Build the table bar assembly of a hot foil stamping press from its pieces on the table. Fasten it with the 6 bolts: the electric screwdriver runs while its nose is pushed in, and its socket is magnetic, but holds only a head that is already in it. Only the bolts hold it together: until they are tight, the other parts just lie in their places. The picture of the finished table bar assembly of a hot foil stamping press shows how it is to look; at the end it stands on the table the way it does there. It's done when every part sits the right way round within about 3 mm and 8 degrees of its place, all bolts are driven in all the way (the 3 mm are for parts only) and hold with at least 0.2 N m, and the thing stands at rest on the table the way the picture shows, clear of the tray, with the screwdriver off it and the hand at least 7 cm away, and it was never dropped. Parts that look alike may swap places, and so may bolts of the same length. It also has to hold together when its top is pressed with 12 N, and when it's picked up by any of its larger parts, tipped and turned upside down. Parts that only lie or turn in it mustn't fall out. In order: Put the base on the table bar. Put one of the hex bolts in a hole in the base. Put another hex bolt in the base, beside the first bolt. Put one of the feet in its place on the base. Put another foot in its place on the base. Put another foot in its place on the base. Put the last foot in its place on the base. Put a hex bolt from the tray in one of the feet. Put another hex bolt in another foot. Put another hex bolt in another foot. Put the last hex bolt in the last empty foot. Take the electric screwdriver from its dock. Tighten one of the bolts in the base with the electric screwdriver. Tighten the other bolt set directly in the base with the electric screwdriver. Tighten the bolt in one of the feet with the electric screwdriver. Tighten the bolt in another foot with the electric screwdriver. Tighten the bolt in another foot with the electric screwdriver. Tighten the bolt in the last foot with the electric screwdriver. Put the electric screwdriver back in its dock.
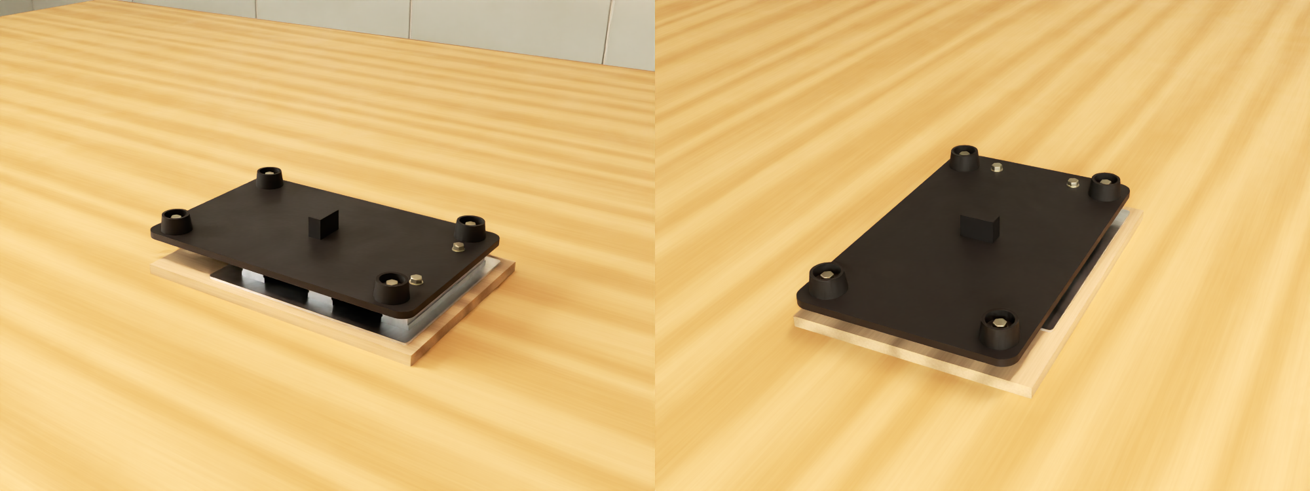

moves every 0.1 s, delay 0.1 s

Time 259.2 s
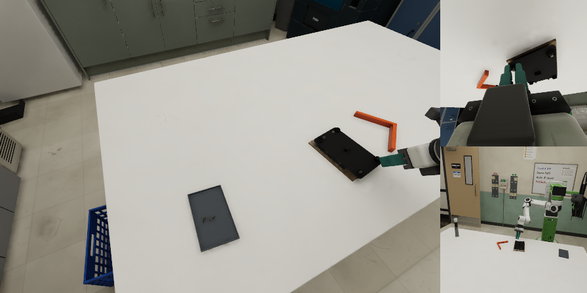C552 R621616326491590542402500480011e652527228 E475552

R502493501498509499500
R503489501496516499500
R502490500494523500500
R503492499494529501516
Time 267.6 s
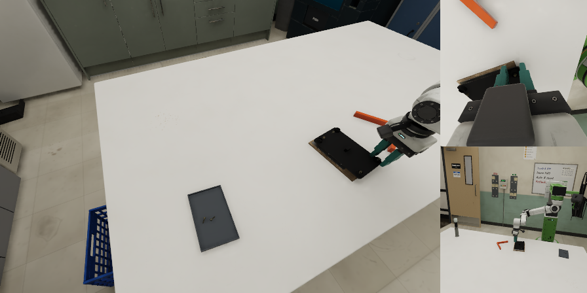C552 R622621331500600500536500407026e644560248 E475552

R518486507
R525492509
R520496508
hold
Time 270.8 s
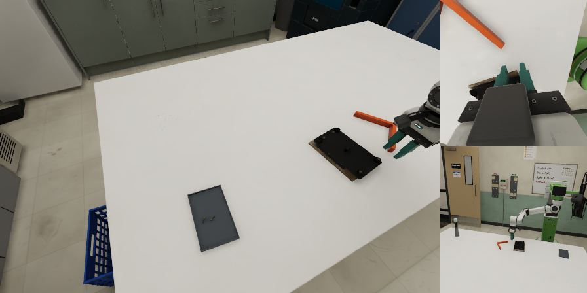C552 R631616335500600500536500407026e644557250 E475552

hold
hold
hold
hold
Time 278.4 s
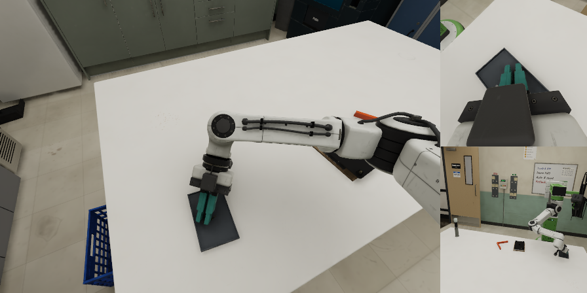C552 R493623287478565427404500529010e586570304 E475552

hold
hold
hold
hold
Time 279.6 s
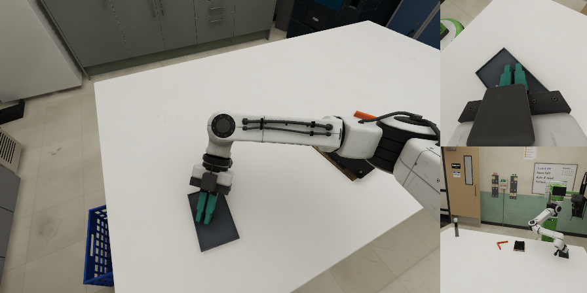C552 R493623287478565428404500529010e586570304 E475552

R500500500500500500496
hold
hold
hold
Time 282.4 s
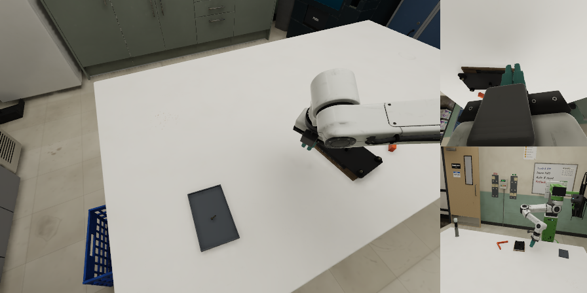C552 R571613340522594526425499566006e630536285 E475552

R526508517506503494500
R515508510
hold
hold
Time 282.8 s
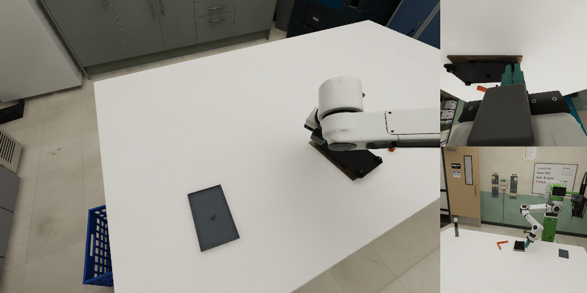C552 R580616346529590531427500569006e632537283 E475552

hold
R500500500
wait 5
R501500501
R502500502
R503501503
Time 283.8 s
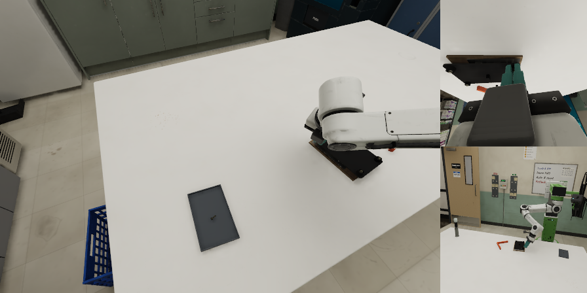C552 R581616346529590531427500569006e632537283 E475552

R503502503
R503502502
R502502501e499498501
R500502501
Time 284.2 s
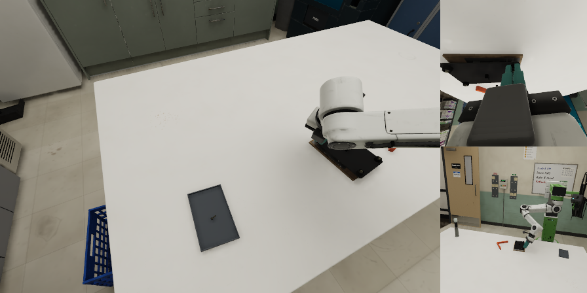C552 R582616347529590531427500569006e632538283 E475552

R499502501
R499502500
R500501500
R500501500
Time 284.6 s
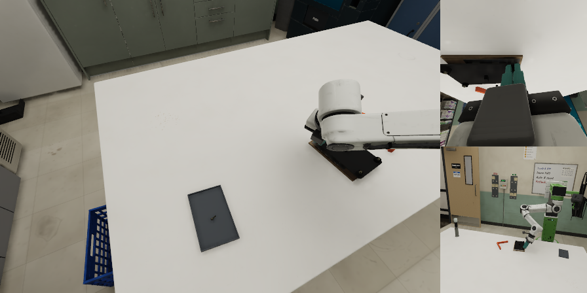C552 R582618348529590531427500569006e631538283 E475552

R500501500
R500501500
hold
hold
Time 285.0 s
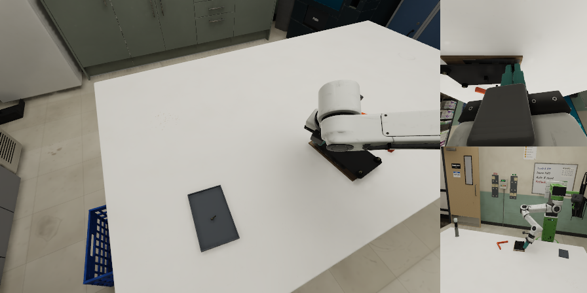C552 R582619348529590531427500569006e631538283 E475552

R499501499
R500501499
hold
R501500500
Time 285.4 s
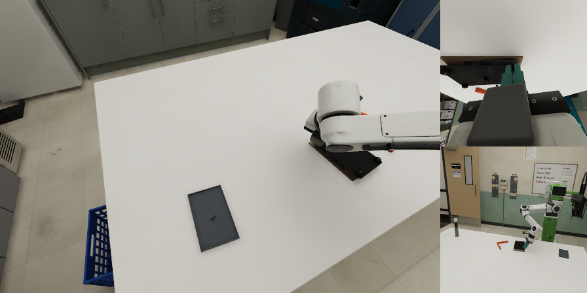C552 R582619347529590531427500569006e631539283 E475552

R501500500
hold
hold
R500500500
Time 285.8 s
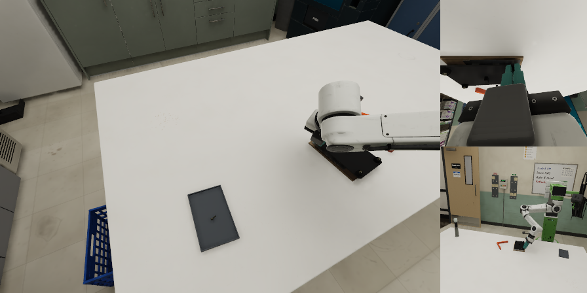C552 R582619348529590531427500569006e632539283 E475552

hold
hold
hold
hold
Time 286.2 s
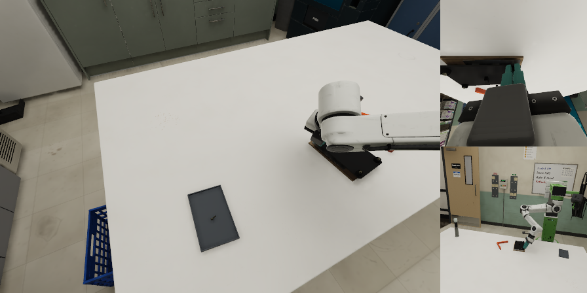C552 R582619348529590531427500569006e632539283 E475552

hold
hold
R500500499500500500505
hold
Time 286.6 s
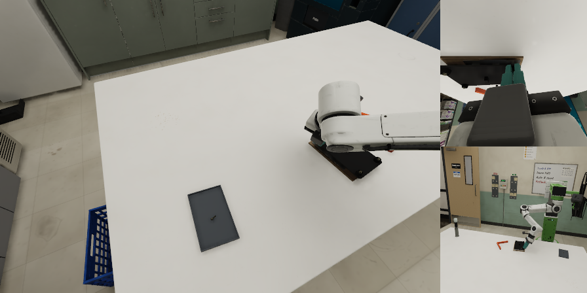C552 R582619348529590531427500569006e632539283 E475552

hold
hold
hold
hold
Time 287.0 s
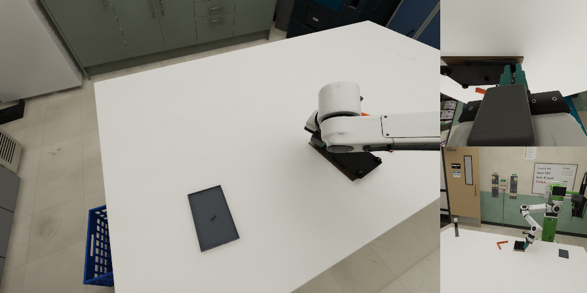C552 R582619347529590531427500569011e632539283 E475552

R500499500
R500497500
R499495499
R496492497
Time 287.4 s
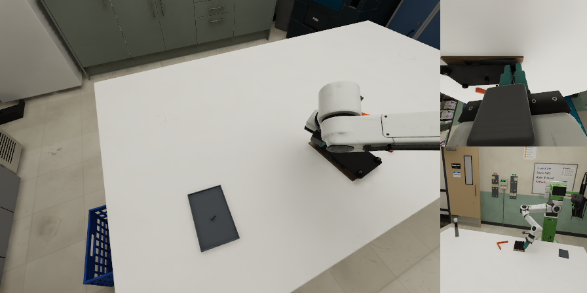C552 R582619347529590531427500569011e632538283 E475552

R495491496
R497494497
hold
R500499500
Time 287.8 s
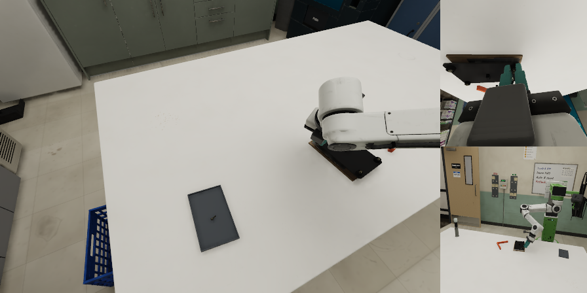C552 R581616346529590531427500569011e632537283 E475552

hold
hold
hold
hold
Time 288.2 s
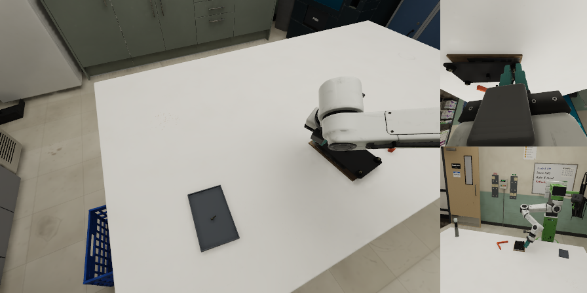C552 R581616346529590531427500569011e632537283 E475552

hold
hold
hold
hold
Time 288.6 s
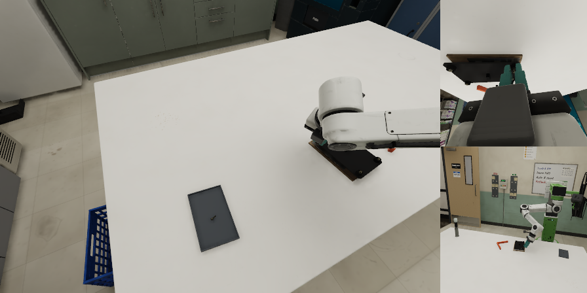C552 R581616346529590531427500569011e632537283 E475552

hold
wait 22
R497497498500499500500
R490491493499495501500
R480488487497488502500
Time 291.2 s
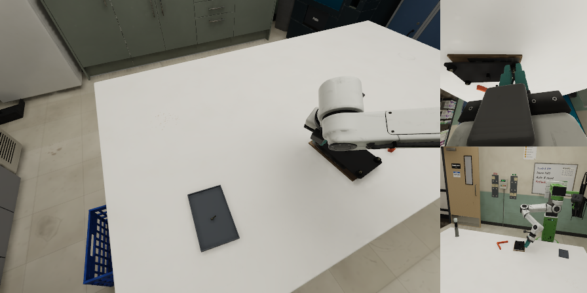C552 R579615345529590532426500568011e632537283 E475552

R470490480494480504500
R464493477492473505505
R464495476491470504500
R466497476491470503500
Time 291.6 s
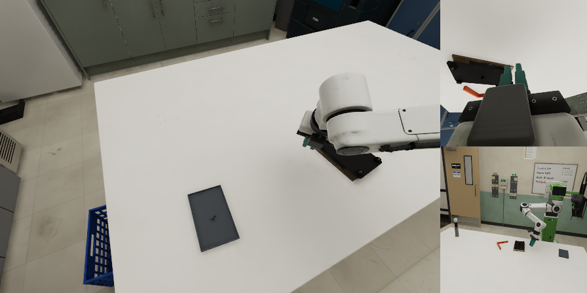C552 R567611337514594530409500541011e632532283 E475552

R468498477491470503500
R470498479491470502505
R473498480491469500505
R474498480491469499505
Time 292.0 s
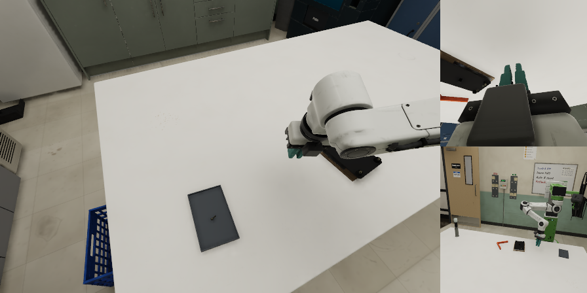C552 R553610328500598520400501497012e630527286 E475552

R475499481491470498497
R476499482491470498500
R478499482492470497500
R478499482493469496500e473486521
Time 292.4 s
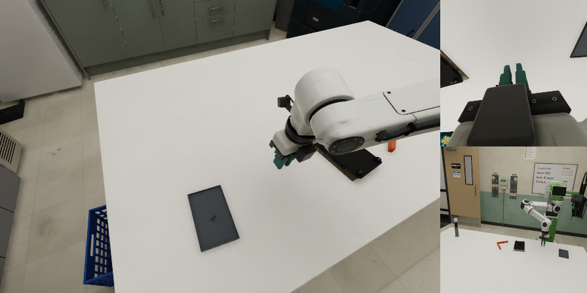C552 R543610320497600507411500454013e623521293 E475552

R478500482493469495500
R479500483494470494500
R479499483495470493500
R478499483495470492500
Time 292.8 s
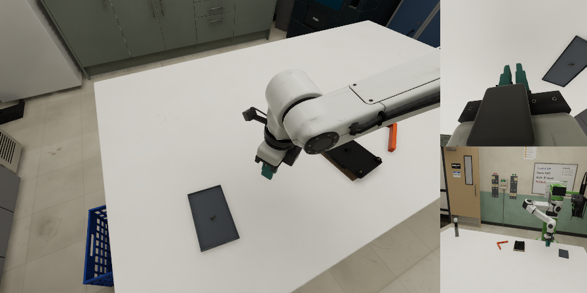C552 R534610312504600498441501419013e611516302 E475552

R478499484496470492500
R478499485497470491500
R478500484498470491500e451495518
R478501484499470490500
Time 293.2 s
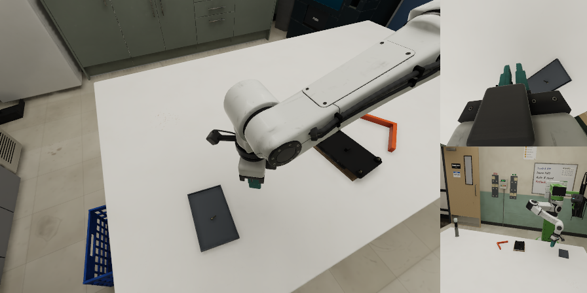C552 R524610306519598498482501402013e593514311 E475552

R478501484500470490500
R476501484501470490500
R474501483502470490500
R472502482503471490500
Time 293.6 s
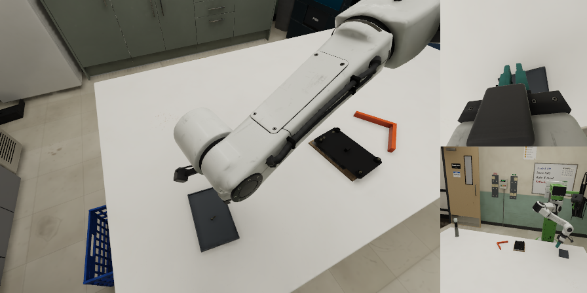C552 R514611299532594510527501404013e570514317 E475552

R469503481505472490500e433503498
R469504481506475491500
R472505483505481494500
R480505487503488497500
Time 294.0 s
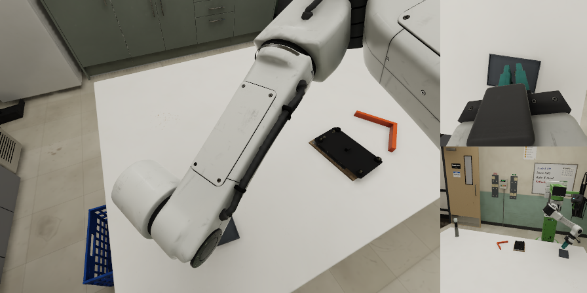C552 R501612291537588530562501421013e543515316 E475552

R490503493501494498500
hold
hold
hold
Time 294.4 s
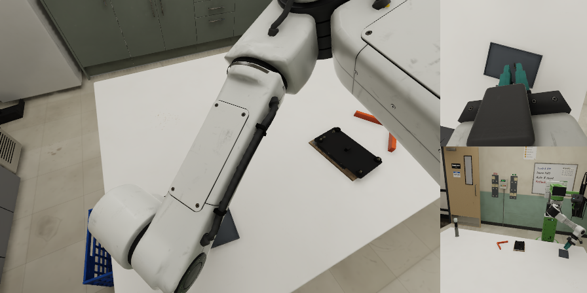C552 R497613288537586534568500426013e533517314 E475552

hold
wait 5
R502504501503500498500
R504510502506500494500
R504512503508500490500
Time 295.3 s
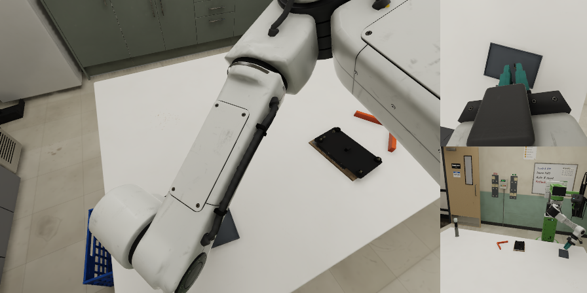C552 R497614288537586535567501426013e532518314 E475552

R503511503510500489500
R502511503511499489500
R503511503510499489500
R502510502508500491500
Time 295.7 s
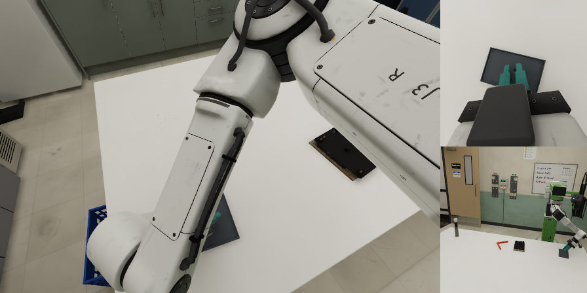C552 R499619290549573546568501427013e520524310 E475552

R501510501505500495500e484510491
R500507500
R501502500501500499500
hold
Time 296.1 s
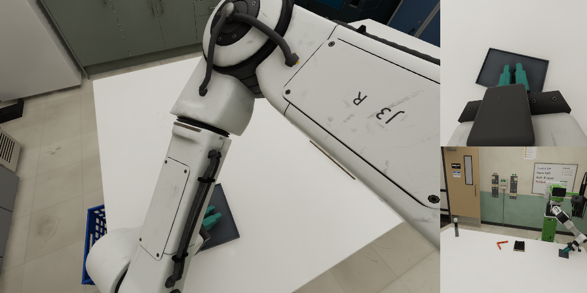C552 R499620290555565552568501427013e513526306 E475552

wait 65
R500499500500500500495
hold
R500500500500500500495
hold
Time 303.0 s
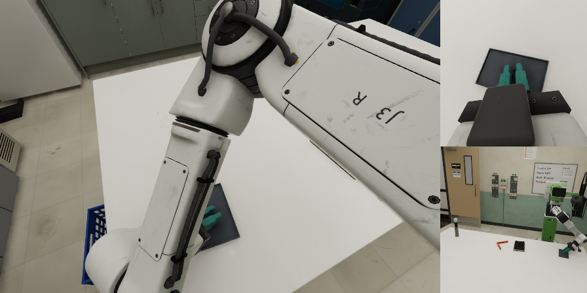C552 R500620290556564552568501427013e513526306 E475552

hold
R500499500500500500497
hold
hold
hold
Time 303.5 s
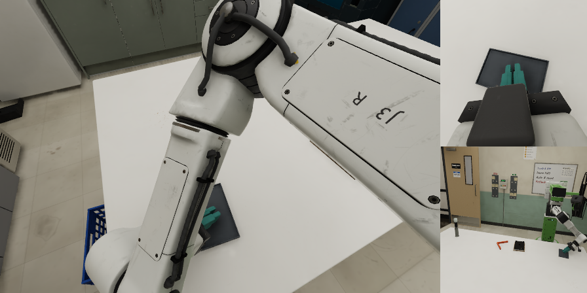C552 R500620290556564552568501427007e513526306 E475552

hold
R502496500499501501500
R505486502498505502500
R511479506497512504500
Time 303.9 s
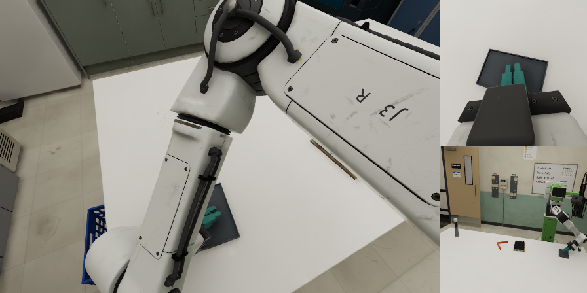C552 R500619290556565551567501426006e514526307 E475552

R520480512496521507500
R526485515494527509500
R528490516495530510500e559482516
R526493515496530510500
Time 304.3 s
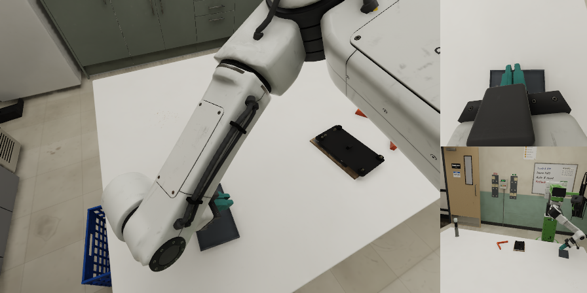C552 R509611296561575527540501408006e530518313 E475552

R524496513498530511500
R522497512499530511500e555491505
R520498512500530510500
R519497512501530510500
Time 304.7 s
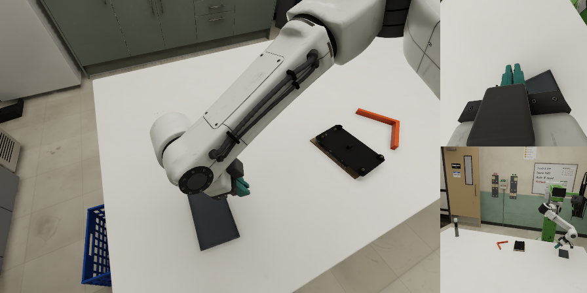C552 R519610301554584499496501400006e555513317 E475552

R518497512502530510500e550494495
R517497513503530509500
R516497513504530508500
R516498513505530508500e542494488
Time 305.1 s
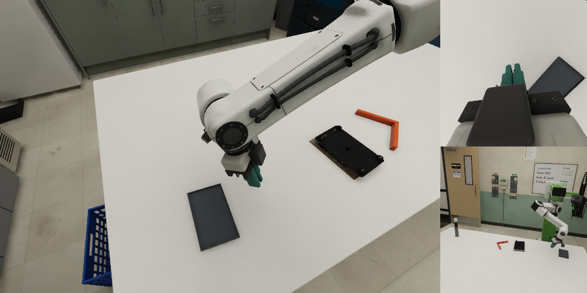C552 R526609307537591481453501412006e576511315 E475552

R515497514506530507500
R515498515506531506500
R516498515506531505500e534494484
R516498515507530505500
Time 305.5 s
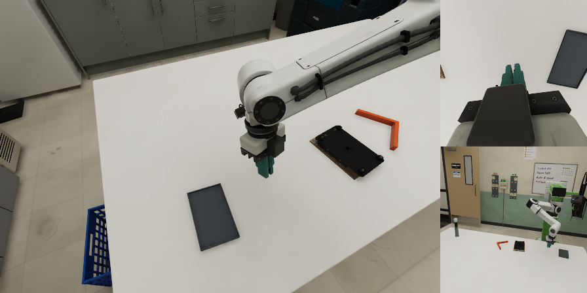C552 R533608313517596477419501442006e593508310 E475552

R516498514507530504500
R516498514507530503500e525492484
R516499515508531501500
R516499515508531500500
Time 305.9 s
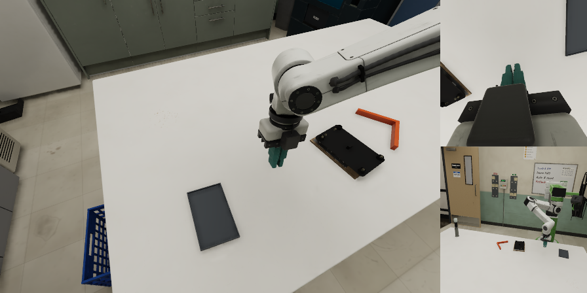C552 R540607319503598483402500483006e606505303 E475552

R517500515507531500500
R517499516507530499500e521506487
R517499516507531498500
R517499516507531498500
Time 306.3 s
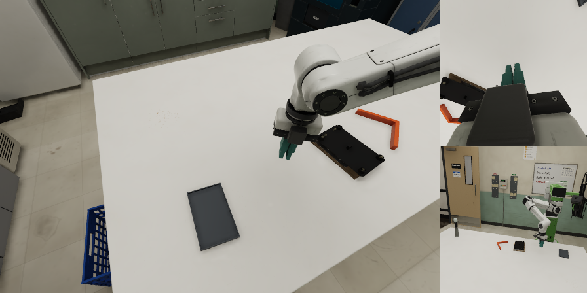C552 R547607326498600493404500528006e614505297 E475552

R518499516506531497500
R519499515506531496500
R519499515505531496500
R520499515504531495500
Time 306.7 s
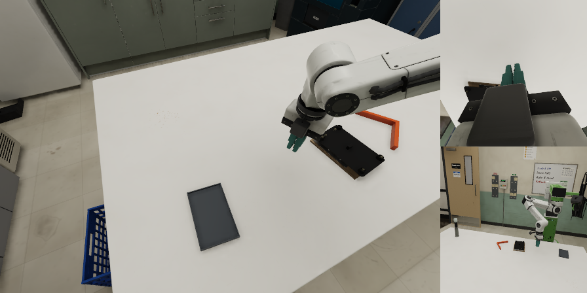C552 R555607332502600502427500568006e618505294 E475552

R521500515504531495500
R520500514503531494500e497498502
R521500514502531494500
R520500514502531494500
